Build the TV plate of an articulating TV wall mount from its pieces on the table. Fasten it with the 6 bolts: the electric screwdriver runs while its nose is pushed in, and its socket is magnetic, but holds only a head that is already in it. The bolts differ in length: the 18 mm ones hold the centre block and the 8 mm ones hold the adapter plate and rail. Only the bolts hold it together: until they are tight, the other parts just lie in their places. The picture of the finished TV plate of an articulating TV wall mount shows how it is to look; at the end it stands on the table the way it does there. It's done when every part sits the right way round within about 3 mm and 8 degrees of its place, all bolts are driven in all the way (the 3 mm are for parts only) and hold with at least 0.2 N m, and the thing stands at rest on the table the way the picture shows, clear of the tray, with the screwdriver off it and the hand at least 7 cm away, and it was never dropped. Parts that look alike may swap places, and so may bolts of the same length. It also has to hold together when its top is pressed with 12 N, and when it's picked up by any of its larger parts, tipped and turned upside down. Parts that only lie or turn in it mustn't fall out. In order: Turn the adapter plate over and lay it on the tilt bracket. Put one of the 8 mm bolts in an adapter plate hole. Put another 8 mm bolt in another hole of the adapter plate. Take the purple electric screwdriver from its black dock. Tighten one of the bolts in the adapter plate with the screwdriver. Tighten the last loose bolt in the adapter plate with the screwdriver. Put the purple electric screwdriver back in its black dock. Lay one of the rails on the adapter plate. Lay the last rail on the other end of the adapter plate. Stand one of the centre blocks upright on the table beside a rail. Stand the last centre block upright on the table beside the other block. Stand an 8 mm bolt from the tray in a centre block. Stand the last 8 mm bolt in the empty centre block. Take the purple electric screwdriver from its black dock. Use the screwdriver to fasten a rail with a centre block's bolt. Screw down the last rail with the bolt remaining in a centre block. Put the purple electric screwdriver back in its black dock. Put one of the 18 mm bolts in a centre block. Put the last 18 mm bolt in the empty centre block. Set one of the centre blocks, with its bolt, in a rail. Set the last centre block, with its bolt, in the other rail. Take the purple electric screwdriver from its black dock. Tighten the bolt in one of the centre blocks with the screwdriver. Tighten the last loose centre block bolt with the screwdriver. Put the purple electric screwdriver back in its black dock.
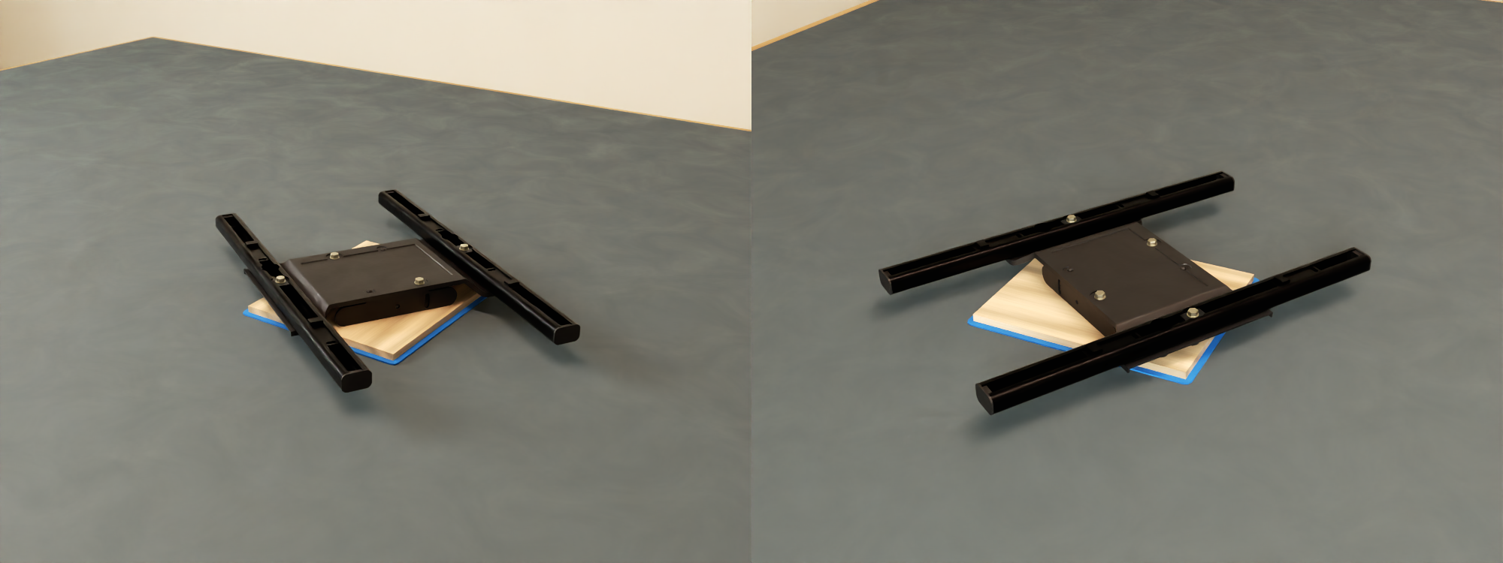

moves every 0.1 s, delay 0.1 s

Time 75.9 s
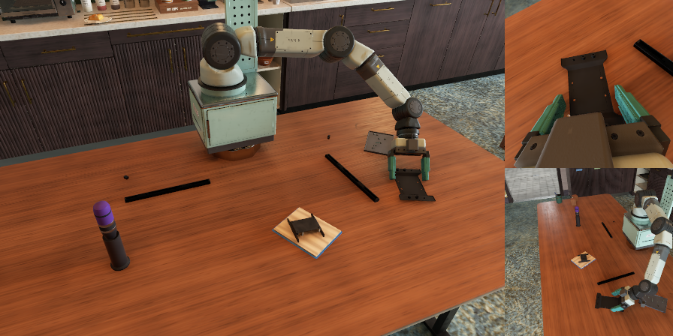C536 R626683478495571429400500507094e566594541

R500500500
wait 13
R500500500500500500460
R500500500500500500460
R500500500500500500460
R500500500500500500460
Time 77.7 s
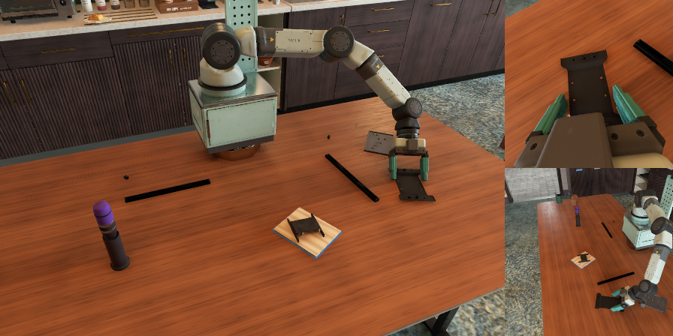C536 R626683478495571429400500507081e566594541

R500500500500500500490
R500500500500500500490
R500500500500500500490
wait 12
R500497500
R500490500
R499481497501501500500
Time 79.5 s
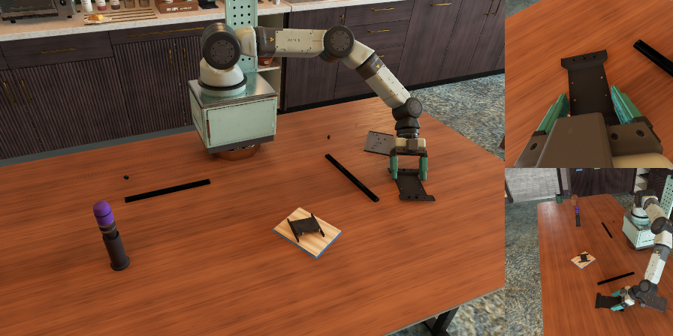C536 R626682478495571430400500507081e566593541

R495473491503503499500
R490470482507506498500
R485470474511510498500
R481472469513512497500
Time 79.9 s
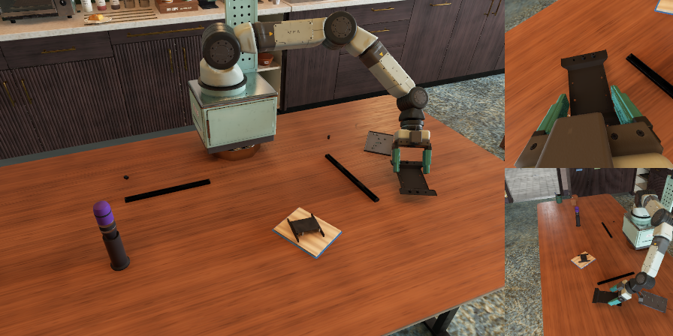C536 R623672473493576435401501513081e566582539

R479472467514513497500
R479473467514513496500
R479476467514512496500
R479477466513512495500
